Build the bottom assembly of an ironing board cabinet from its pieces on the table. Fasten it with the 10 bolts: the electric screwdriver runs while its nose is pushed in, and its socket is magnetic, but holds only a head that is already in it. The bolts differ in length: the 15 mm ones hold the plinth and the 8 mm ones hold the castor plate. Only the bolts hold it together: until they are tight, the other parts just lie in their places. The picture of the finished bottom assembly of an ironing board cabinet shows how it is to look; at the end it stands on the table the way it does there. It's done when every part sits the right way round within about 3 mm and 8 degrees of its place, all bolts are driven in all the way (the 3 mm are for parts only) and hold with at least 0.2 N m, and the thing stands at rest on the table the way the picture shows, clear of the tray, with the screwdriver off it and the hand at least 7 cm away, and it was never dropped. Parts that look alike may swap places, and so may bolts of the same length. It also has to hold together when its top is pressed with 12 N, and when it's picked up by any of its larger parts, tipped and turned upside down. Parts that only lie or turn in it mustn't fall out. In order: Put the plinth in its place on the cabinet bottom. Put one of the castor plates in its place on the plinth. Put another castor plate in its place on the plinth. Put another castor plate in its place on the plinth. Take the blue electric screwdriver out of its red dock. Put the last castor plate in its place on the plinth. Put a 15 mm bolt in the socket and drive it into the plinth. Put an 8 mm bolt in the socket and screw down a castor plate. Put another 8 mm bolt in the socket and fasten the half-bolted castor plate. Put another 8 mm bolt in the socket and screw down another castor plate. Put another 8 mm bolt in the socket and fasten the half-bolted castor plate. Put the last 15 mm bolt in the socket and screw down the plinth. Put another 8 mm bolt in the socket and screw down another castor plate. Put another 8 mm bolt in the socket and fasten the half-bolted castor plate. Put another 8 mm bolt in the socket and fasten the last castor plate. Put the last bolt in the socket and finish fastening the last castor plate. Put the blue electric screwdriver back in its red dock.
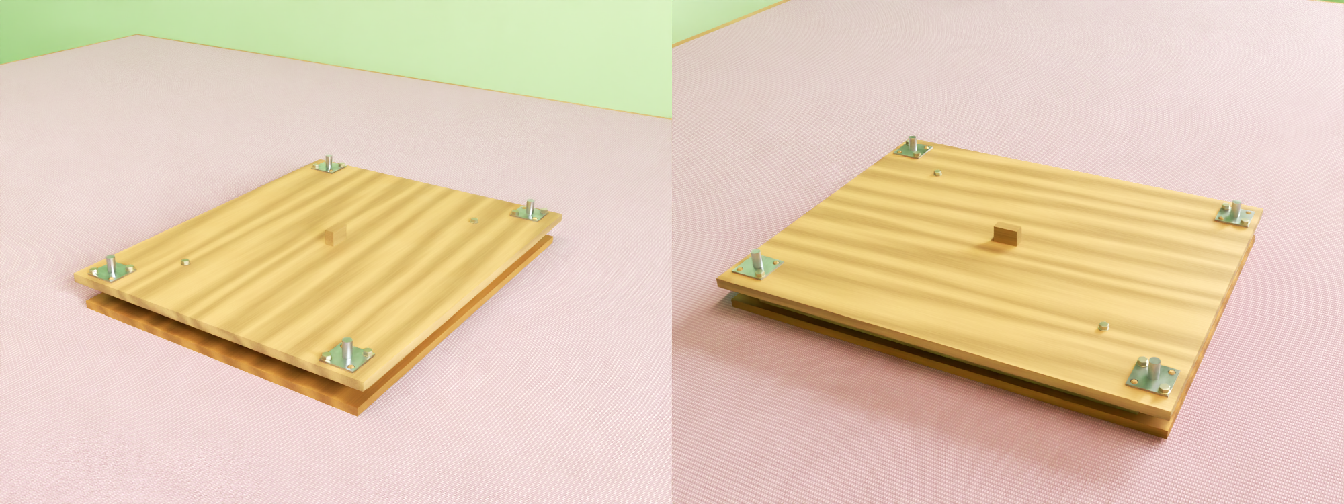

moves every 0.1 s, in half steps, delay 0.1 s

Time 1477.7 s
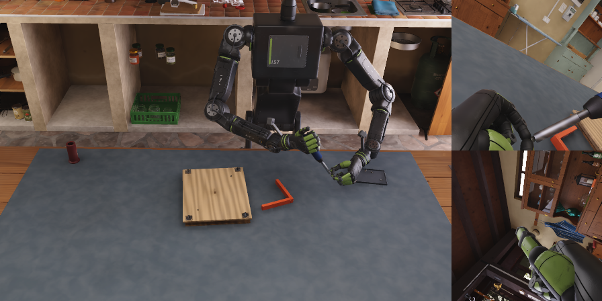C534 R593723610587450499490485402000t565595580i522542566m505542571r488539572l471544570e496743678 L608777611406533495495501600000t518461606i519448608m507457572r490459564l478461557e676737704

L496498500498498501500
L494498501504506500500
L496498500
L498498501496494500500
R499496503 L497498502496494500500
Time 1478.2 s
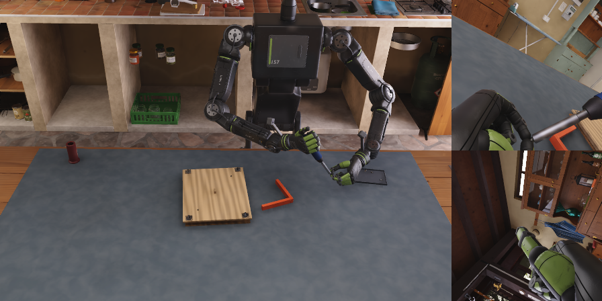C534 R593723610587450499490485402000t565595580i522542566m505542571r488539572l471544570e496743678 L607777611406532494494501600000t518461606i519448608m507457572r490459564l478461557e676737705

L495498503504506500500
L496498500
L496500500496494500500
L497500502493490500500
L498498504499500498500
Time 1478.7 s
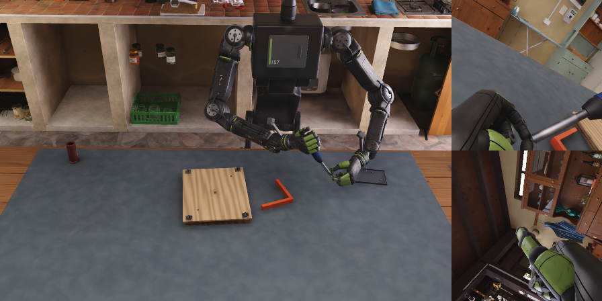C534 R593724610587451499490485402000t565595580i522542566m505542571r488539572l471544570e496743678 L606777611406532492492502600000t518461606i519448608m507457572r490459564l478461557e675738705

L498496501504508500500
L498498501507510500500
L498498501507510500500
L501496502507510500500
L501494502502502499500
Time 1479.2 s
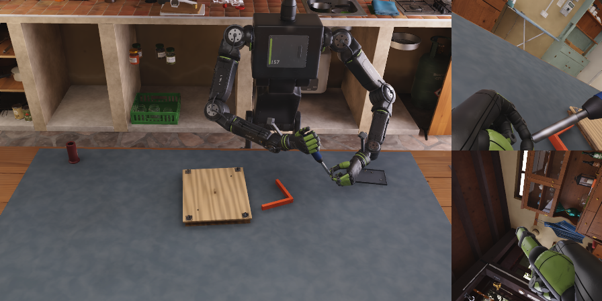C534 R593723610587451499490485402000t565595580i522542566m505542571r488539572l471544570e496743678 L607777611405532502501496600000t518461606i519448608m507457572r490459564l478461557e677735701

L500494504493492500500
L499496505488484500500
L499496505487480498500
L499496503
L501496502503504501500
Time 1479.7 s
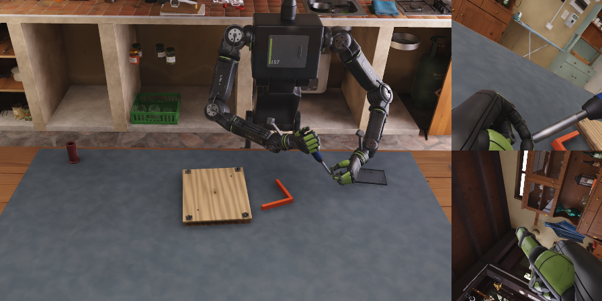C534 R593723610587450499490485402000t565595580i522542566m505542571r488539572l471544570e496743678 L607777611406533489489504599000t518461606i519448608m507457572r490459564l478461557e675739707

L500496500510516501500
L500496500510518501500
hold
L499496503497496499500
L500498504495490499500
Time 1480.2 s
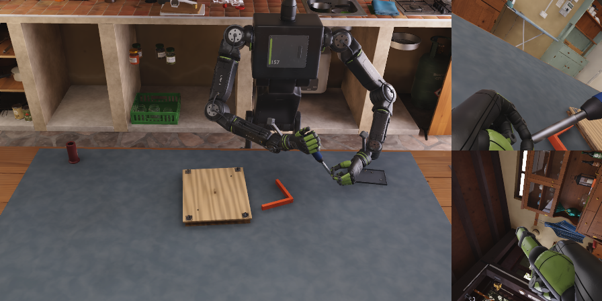C534 R593723610587450499490486402000t565595580i522542566m505542571r488539572l471544570e496743678 L607776611405532498497499600000t518461606i519448608m507457572r490459564l478461557e677736703

L498500504
L498502501
L500506500
L500506500
L501504502
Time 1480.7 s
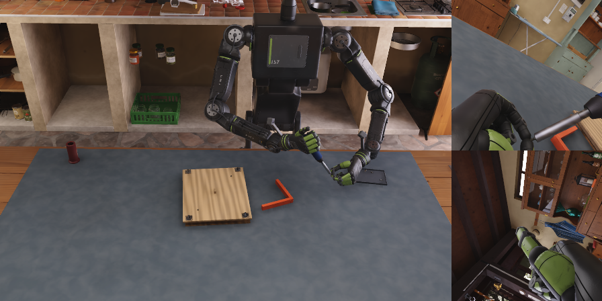C534 R593723610587450499490485402000t565595580i522542566m505542571r488539572l471544570e496743678 L608778611406533495495500600000t518461606i519448608m507457572r490459564l478461557e675738705

L501502502
L502502503
L501502502
hold
hold
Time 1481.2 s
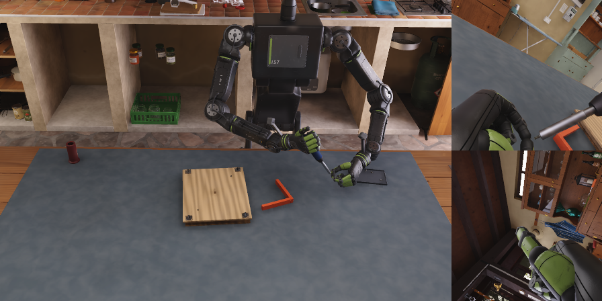C534 R593723610587450499490485402000t565595580i522542566m505542571r488539572l471544570e496743678 L608779611406532495495500600000t518461606i519448608m507457572r490459564l478461557e675738705

hold
hold
hold
hold
hold
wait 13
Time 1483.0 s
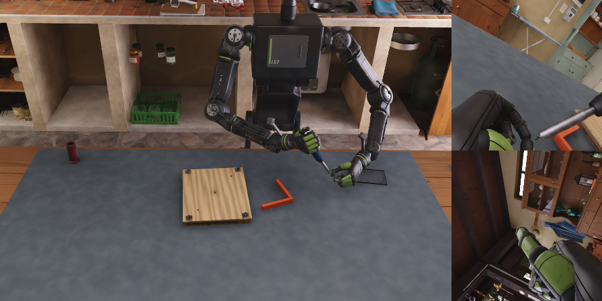C534 R593723610587450499490485402000t565595580i522542566m505542571r488539572l471544570e496743678 L608779611406533495495500600000t518461606i519448608m507457572r490459564l478461557e675738705

hold
hold
hold
hold
hold
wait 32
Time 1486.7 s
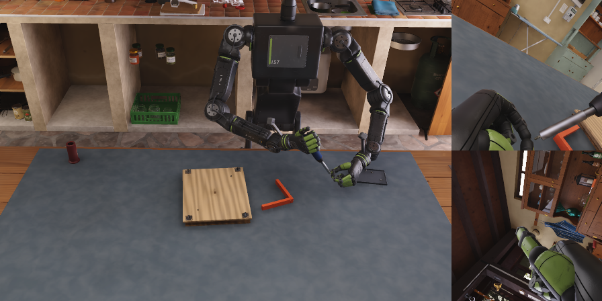C534 R593723610587450499490485402000t565595580i522542566m505542571r488539572l471544570e496743678 L608779611406533495495500600000t518461606i519448608m507457572r490459564l478461557e675738705

hold
hold
hold
hold
hold
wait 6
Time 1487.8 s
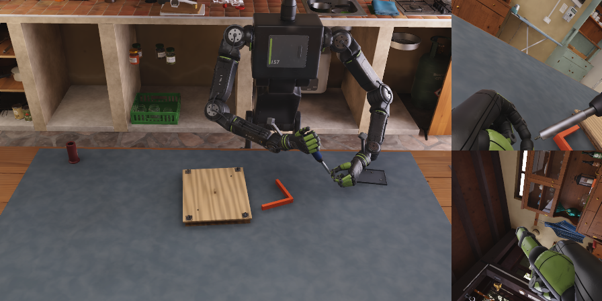C534 R593723610587450499490485402000t565595580i522542566m505542571r488539572l471544570e496743678 L608779611406533495495500600000t518461606i519448608m507457572r490459564l478461557e675738705

hold
hold
hold
hold
hold
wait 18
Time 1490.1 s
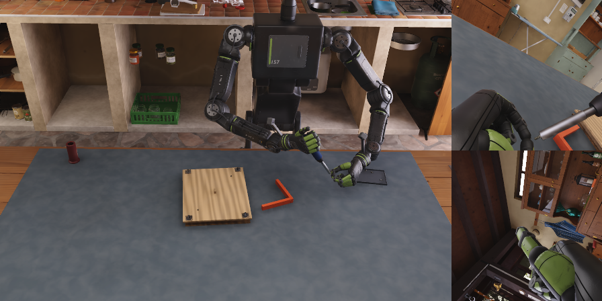C534 R593723610587450499490485402000t565595580i522542566m505542571r488539572l471544570e496743678 L608779611406533495495500600000t518461606i519448608m507457572r490459564l478461557e675738705

hold
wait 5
R497492502
R491488501
R479486496499504503500
R467486492500506504500
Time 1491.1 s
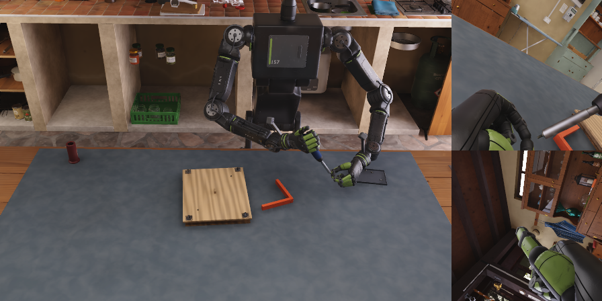C534 R591722609587451498489485402000t565595580i522542566m505542571r488539572l471544570e494743678 L608779611406533495495500600000t518461606i519448608m507457572r490459564l478461557e675738705

R452486487503510505500
R442488482504514507500
R432492476504516510500
R424494471505518511500e456494520
R419494467506520513500
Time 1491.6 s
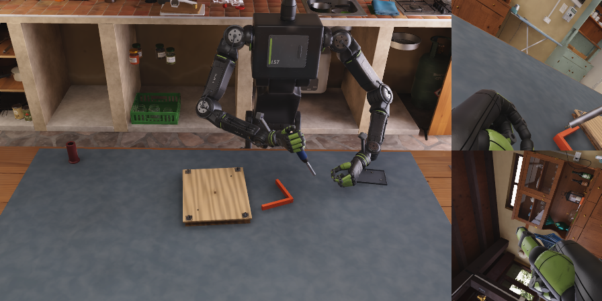C534 R575720603589458485478488403000t565595580i522542566m505542571r488539572l471544570e484743684 L608779611406533495495500600000t518461606i519448608m507457572r490459564l478461557e675738705

R421496466506520513500
R421496466505520511500
R421496466505520511500
R420494465506522513500
R421496464506522513500 Ll501500501
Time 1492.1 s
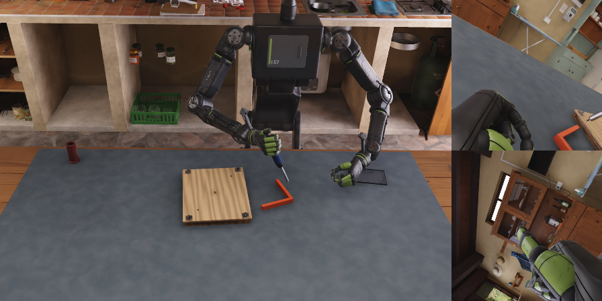C534 R554720592589469466461489409000t565595580i522542566m505542571r488539572l471544570e478743691 L608779611406533495495500600000t518461606i519448608m507457572r490459564l478461557e675738705

R421498464507520512500 L496498500t500501500i500499500m500500501r500500501
R420498462507520512500 L489496497497500499500t500502500i500496500m500500502r500500502l500500502
R420500462506522513500 L473492491496502498500t499503500i499495500
R419502460506522513500 L457486484496504498500t500502500m500500502r500501501e489500471
R419502460506522513500 L440480475493504497500
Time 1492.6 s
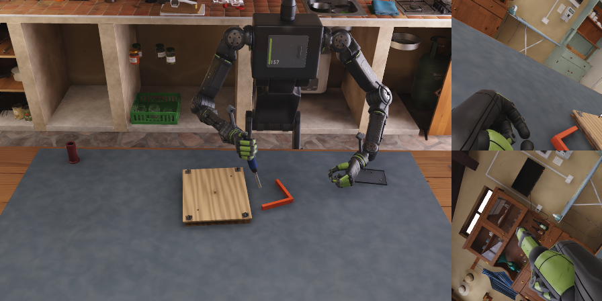C534 R535721582584481450447488416000t565595580i522542566m505542571r488539572l471544570e480746696 L604778609406533495496502600000t517463606i519444608m507457574r490459566l478461559e674739703

R419502460506520513500 L427474469491504496500
R419504460507520512500 L415468465491506496500
R417500460505522511500 L410466464491506496500e468496435
R418502458505522511500 L407466463490506495500
R418504458506522513500 L407466463490506495500
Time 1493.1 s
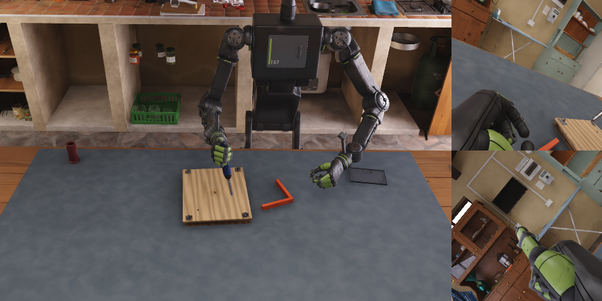C534 R510723569573493433432485428000t565595580i522542566m505542571r488539572l471544570e489749693 L580770599407536498502511599000t518463606i518443608m507457575r490460566l478461559e665739687

R420506457507520512500 L409464462488506496500
R423510458507520512500 L409464462488506496500
R427516460506520513500 L409464462491506496500
R434524465506518513500 L412464463491506496500e437476435
R447530471506516510500 L413464464490506495500
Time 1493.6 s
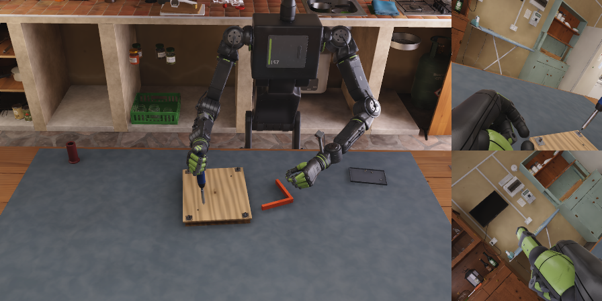C534 R489728557561504421422481440000t565595580i522542566m505542571r488539572l471544570e486744685 L555762589408539500509520598000t518463606i518443608m507457575r490460566l478461559e649735670

R464532480504512507500 L418466466490506495500
R479530489503508505500 L431470472491504496500
R487520494 L447476478493504497500
R497512499 L466484486495502499500
R499506503 L481488493
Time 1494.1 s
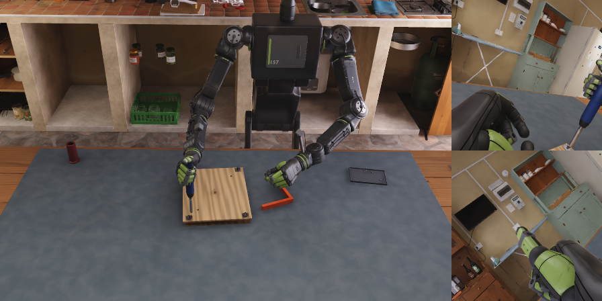C534 R482736554555508417420479444000t565595580i522542566m505542571r488539572l471544570e480739682 L538755581409542501514527595000t518463606i518443608m507457575r490460566l478461559e633731661

L493494500
hold
hold
hold
hold
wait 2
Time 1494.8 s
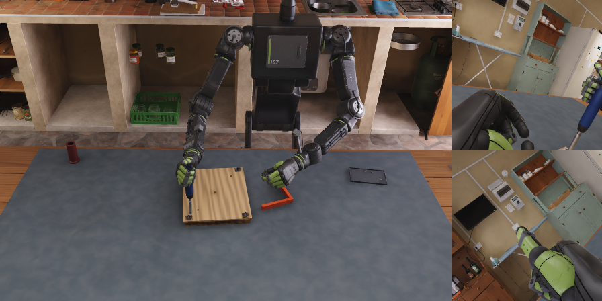C534 R482736554555508417419479444000t565595580i522542566m505542571r488539572l471544570e480739682 L536755580409542501514528595000t518463606i518443608m507457575r490460566l478461559e632731660

hold
hold
hold
hold
hold
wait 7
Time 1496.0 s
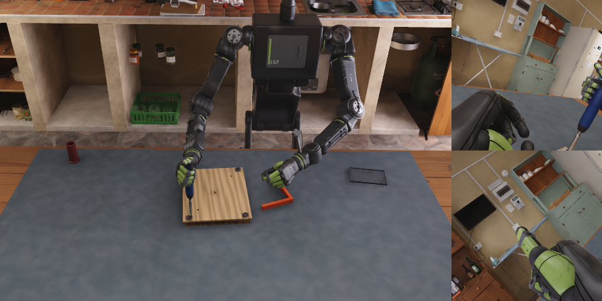C534 R482736554555508417419479444000t565595580i522542566m505542571r488539572l471544570e480739682 L536755580409542501514528595000t518463606i518443608m507457575r490460566l478461559e632731661

hold
hold
hold
hold
hold
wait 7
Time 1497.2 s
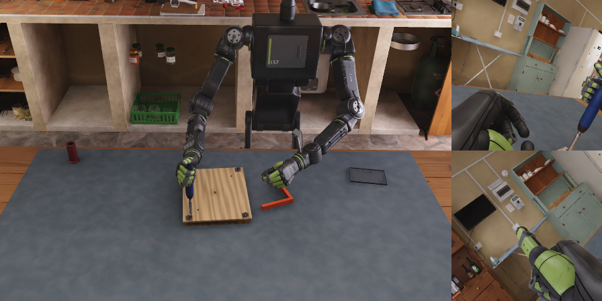C534 R482736554555508417419479444000t565595580i522542566m505542571r488539572l471544570e480739682 L536755580409542501514528595000t518463606i518443608m507457575r490460566l478461559e632731661

hold
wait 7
R504496502
R504500502
R504502502
R502502503
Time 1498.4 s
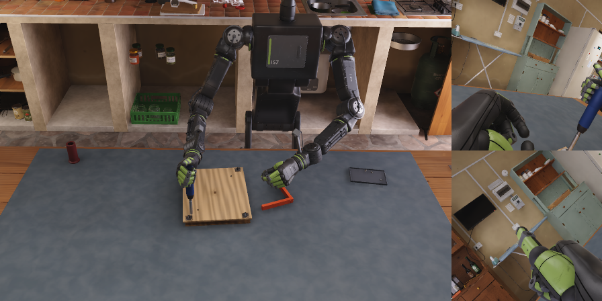C534 R483737554555508417420480444000t565595580i522542566m505542571r488539572l471544570e479739682 L536755580409542501514528595000t518463606i518443608m507457575r490460566l478461559e632731661

R502500503
R502500503
R501498502
R501498502
R501498502
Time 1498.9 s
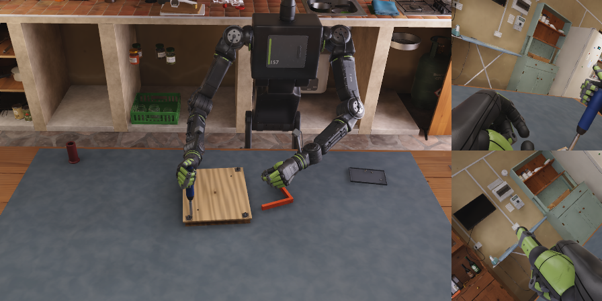C534 R482738554555508417419479444000t565595580i522542566m505542571r488539572l471544570e479739682 L536755581409542501514528595000t518463606i518443608m507457575r490460566l478461559e632731661

R501500502i500500496
hold
hold
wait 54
L504498502
L507500500
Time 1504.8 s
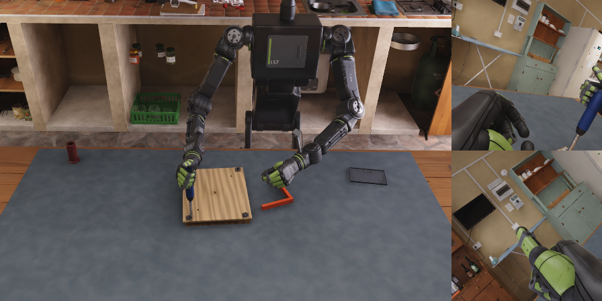C534 R482739554555508417419480444000t565595580i522542566m505542571r488539572l471544570e478738682 L537755580409542501514528595000t518463606i518443608m507457575r490460566l478461559e632731661

R504496502 L513502502
R504498502 L516504504499500498500
L527508507500500496500
R502498503501500502500 L543512513500500493500
L558514523500500488500
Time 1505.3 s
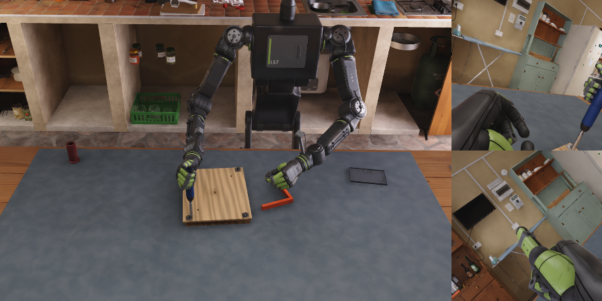C534 R482739554555508417419480444000t565595580i522542566m505542571r488539572l471544570e478738682 L543758581411545501514527595000t518463606i518443608m507457575r490460566l478461559e637731662

L570516530502498485500
R504500502 L577516537501498483500
R502502503 L582516542502498480500
R502504503 L584518545501500478500
R502508503 L586518546501500478500
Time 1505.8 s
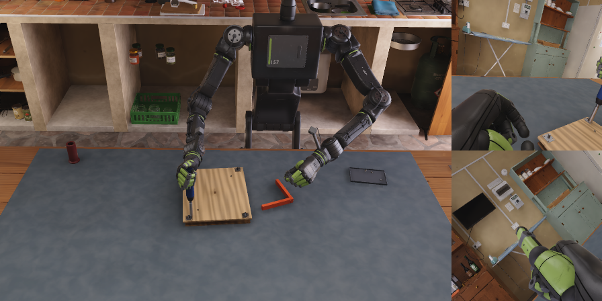C534 R483740554555509417420479444000t565595580i522542566m505542571r488539572l471544570e478738682 L564764591420560499517524596000t518463606i518443608m507457575r490460566l478461559e661716661

R502508503 L583520548503500477500e562426502
R502510503 L582518546503498477500
R502510503 L582518546501498478500
R500510504 L583516543501500478500
L581518544501500478500
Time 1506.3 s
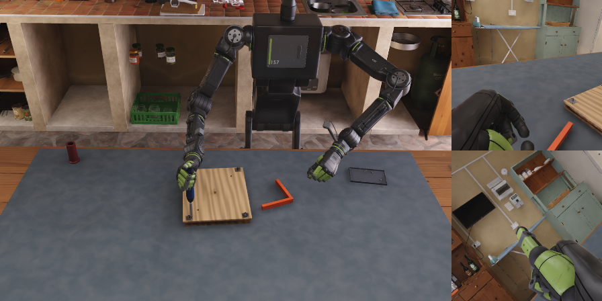C534 R483741553555509417420479444000t565595580i522542566m505542571r488539572l471544570e477737681 L588770603433575498519519596000t518463606i518443608m507457575r490460566l478461559e676698663

L581518544501500478500
L582520546503498477500
L582518546503498477500
L581518544501500478500
R503508505 L579518545501500478500
